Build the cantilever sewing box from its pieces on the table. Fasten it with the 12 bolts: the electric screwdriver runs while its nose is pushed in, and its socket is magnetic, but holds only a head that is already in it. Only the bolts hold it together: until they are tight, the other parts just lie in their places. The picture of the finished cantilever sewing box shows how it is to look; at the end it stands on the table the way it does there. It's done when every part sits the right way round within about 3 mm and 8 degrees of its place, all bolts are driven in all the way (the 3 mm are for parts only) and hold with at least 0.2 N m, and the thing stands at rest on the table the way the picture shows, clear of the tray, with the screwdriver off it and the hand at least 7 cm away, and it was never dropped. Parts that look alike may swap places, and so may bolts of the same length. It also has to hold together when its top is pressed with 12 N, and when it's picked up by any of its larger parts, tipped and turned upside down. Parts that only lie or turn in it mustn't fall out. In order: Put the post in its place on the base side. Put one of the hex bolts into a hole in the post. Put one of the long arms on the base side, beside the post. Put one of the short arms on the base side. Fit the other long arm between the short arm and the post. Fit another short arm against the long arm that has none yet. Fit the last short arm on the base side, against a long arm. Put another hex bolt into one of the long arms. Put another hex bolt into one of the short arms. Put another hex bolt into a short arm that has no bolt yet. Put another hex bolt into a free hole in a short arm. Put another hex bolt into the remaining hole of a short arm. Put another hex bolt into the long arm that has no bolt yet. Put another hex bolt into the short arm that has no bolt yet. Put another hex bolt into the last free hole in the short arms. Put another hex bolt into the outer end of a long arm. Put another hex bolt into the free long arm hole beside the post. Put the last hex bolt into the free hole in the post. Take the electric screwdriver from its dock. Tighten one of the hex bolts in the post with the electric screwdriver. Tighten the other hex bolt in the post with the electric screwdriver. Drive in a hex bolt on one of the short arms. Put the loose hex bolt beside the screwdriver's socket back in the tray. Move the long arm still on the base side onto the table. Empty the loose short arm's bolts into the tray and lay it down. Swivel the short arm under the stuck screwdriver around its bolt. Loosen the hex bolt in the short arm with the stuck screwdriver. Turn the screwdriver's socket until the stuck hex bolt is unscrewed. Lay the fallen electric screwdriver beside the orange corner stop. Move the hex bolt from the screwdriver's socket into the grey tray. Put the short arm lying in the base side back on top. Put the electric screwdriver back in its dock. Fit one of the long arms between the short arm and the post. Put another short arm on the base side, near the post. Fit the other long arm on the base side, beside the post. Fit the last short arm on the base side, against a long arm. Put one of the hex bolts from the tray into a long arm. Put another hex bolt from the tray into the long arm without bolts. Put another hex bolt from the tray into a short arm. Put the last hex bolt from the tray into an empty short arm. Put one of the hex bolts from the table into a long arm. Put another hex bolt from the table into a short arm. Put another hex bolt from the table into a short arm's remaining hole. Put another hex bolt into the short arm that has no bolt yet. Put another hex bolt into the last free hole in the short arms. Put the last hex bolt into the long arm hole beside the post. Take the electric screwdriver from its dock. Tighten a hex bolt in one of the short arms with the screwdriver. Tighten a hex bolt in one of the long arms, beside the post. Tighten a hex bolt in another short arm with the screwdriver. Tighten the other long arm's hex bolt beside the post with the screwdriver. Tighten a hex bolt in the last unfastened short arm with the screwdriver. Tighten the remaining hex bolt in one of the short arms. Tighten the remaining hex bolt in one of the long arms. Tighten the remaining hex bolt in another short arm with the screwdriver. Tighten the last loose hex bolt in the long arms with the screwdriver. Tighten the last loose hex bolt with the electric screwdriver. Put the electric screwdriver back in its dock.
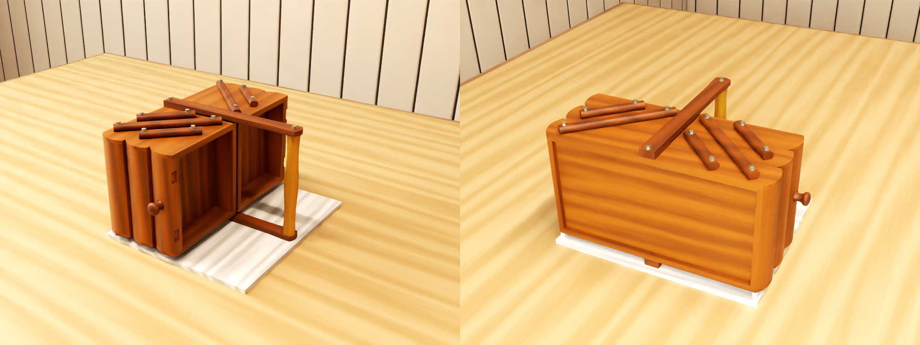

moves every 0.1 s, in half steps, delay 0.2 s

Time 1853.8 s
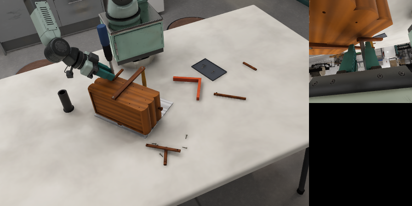C544 R443685483573568511486499599023e379591533

R500500497499538499500
R500498497499538499500
R500498497500538500500
R499500496500538500500
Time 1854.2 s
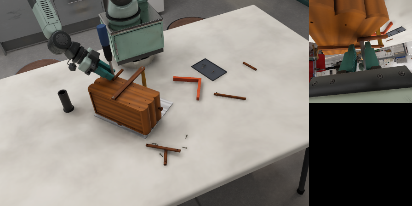C544 R443685483573568492510500599023e377589539

R497500497499536501500
R499500499500536500500
R500500497500538500500
R500498497500534500500
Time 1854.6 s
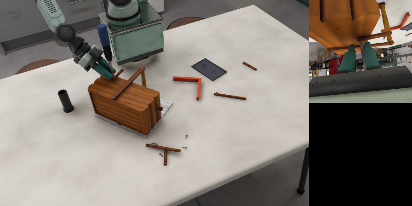C544 R443685483567568470541500591023e374587549

R499498499500520500500
R499500499
hold
hold
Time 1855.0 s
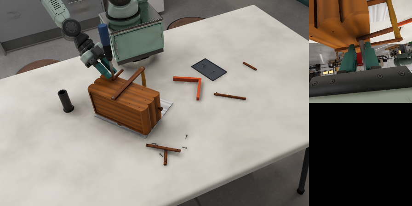C544 R443685482561568460555500583023e373588553

hold
hold
hold
hold
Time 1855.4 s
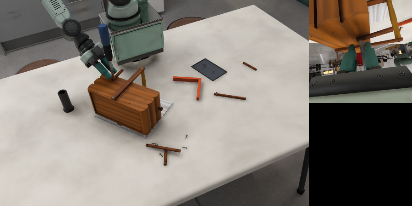C544 R443685482562568460555500584022e373588553

hold
hold
hold
hold
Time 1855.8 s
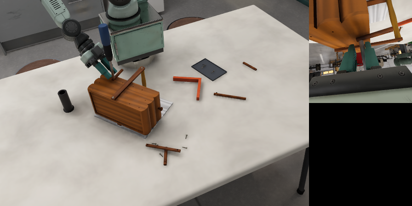C544 R443685482562568460555499584023e373588553

hold
hold
hold
hold
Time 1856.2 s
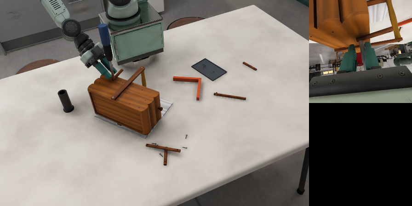C544 R443685482562568460555500584023e373588553

hold
hold
hold
R500500503
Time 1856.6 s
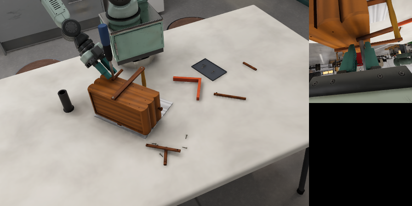C544 R443685482562568460555499584022e373588553

R504500510
R504500510
hold
hold
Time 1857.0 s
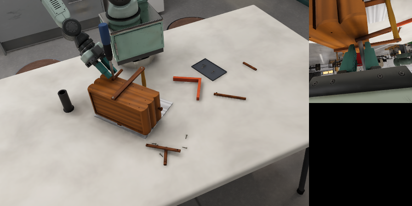C544 R444685484562568460555500584022e373588554

hold
hold
hold
hold
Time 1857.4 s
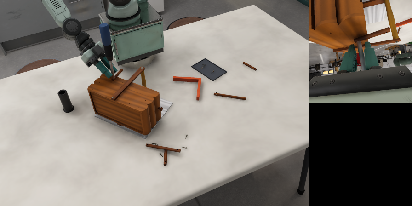C544 R444685484562568460555500584022e373588554

R500500500500500500478
hold
hold
hold
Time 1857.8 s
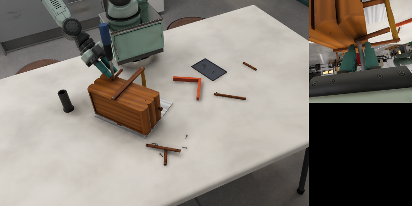C544 R444685484562568460555500584018e373588554

hold
hold
R500500500501498499500
R500500500501484499500
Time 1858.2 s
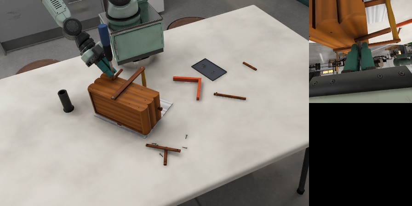C544 R444685484561568459555501584011e372588555

R500500500504470499500
R499500499503464500500
R499500499503462500500
R499500496501464499500
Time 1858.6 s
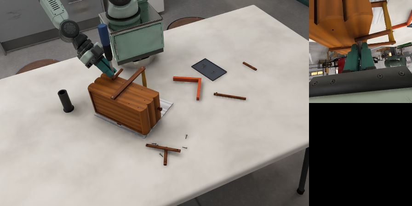C544 R444685484568568472537501593011e374587550

R500502497503464497500
R500502497503464500500
R499502496501466501500
R499502496503464500500
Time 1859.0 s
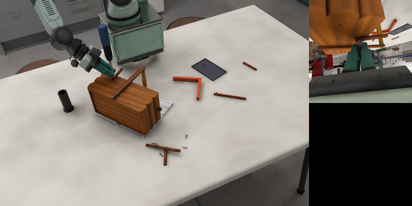C544 R444685484573568492509501600011e376588542

R502502496503464500500
R502500496501464501500
R502500496501464501500
R502500496503464500500
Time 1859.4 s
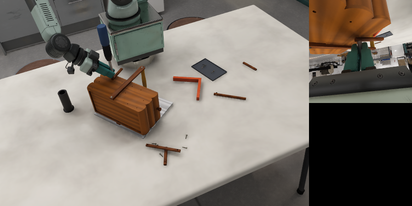C544 R443685484572568513481502598010e378591534

R503500494503464500500
R503500494503464500500
R503500494501464501500
R504502496501464501500
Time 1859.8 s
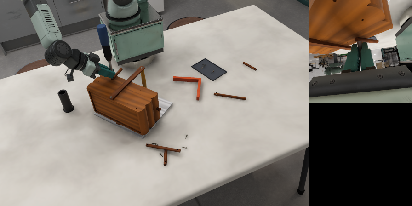C544 R443685484566568533454501589010e381594525

R503500494501466501500
R503500494501466501500
R503498494503462500500
R504500496503462500500
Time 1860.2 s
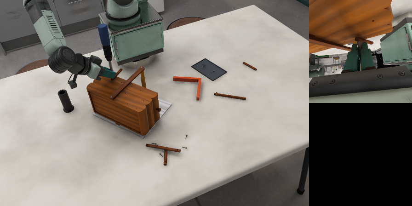C544 R443685484554568549432501573010e386597516

R504500496501466501500
R504498496501464501500
R504500496501464501500
R504500496501464501500
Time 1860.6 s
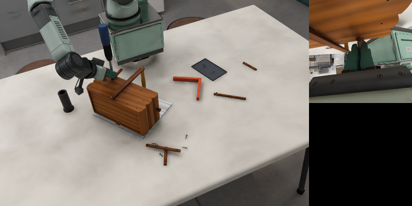C544 R443685484538568563414501551010e391600509

R504498496501464501500
R506498497499464501500
R504498496499466501500
R504498496500482500500
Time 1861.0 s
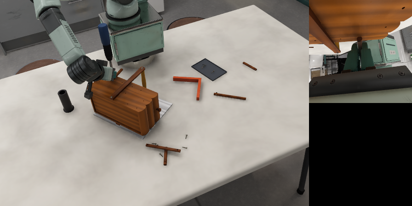C544 R443685484518568571403501524010e398601502

R503498497501494501514
R503498497501500501512
hold
hold
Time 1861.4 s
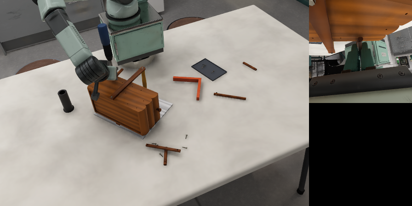C544 R443685484512568572401501516014e400602500

R501500501500504500500
R500500503500518500500
R499500501500530500500
R499500499500536500500
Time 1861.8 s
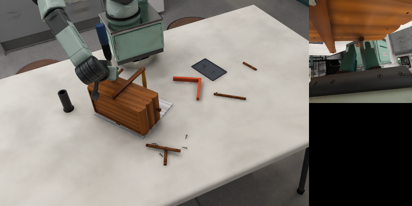C544 R444685484516568572402501522022e399601501

R500500497500538500500
R500500500500538500500
R500500500500538500500
R500500500500536500500
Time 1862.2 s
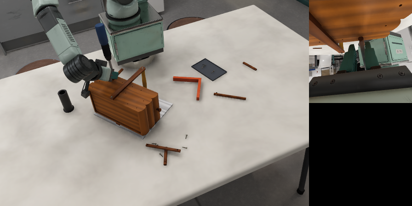C544 R444685484536568564412500548022e393600507

R500500500500538500500
R500498500500536500500
R500498500500538500500
R500500500500538500500
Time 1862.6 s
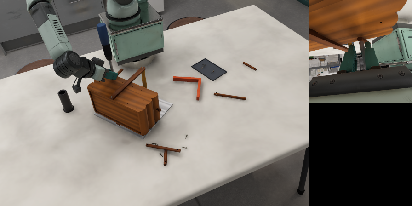C544 R444685484552568552429500571022e388597514

R500500500499536499500
R500500500499536499500
R499500499500536500500
R500500500500536500500
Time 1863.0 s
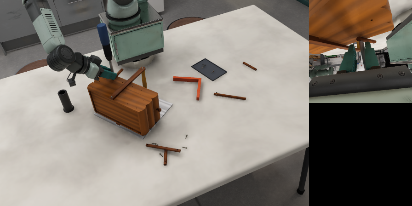C544 R444685484565568535452501588022e383594523

R500500500500538500500
R500500500500538500500
R499500499500536500500
R500498500500538500500
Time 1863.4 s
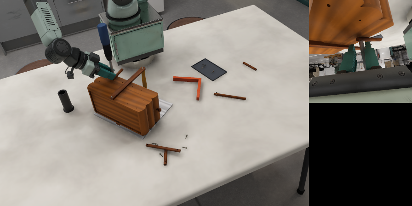C544 R444685484572568516479500598022e379591531

R500498500500538500500
R500500500500536500500
R500500500500536500500
R500500500500536500500
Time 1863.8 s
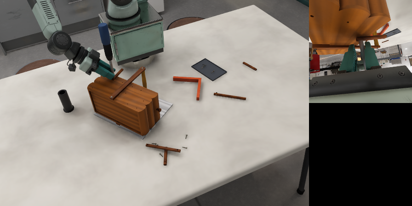C544 R444685484573568494507500600022e377588540

R500500500500536500500
R500500500500536500500
R499500499499536499500
R500500500499538499500
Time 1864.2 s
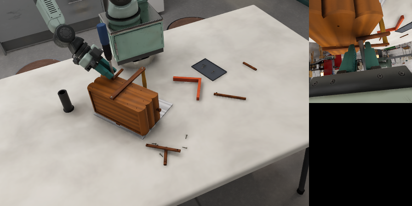C544 R444685484569568475534500594022e375587548

R500500500500534500500
R500500500500520500500
R500498500500506500500
hold
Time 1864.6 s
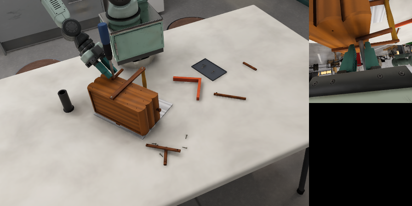C544 R444685483561568459555500584022e373588554

R500500500
hold
hold
hold
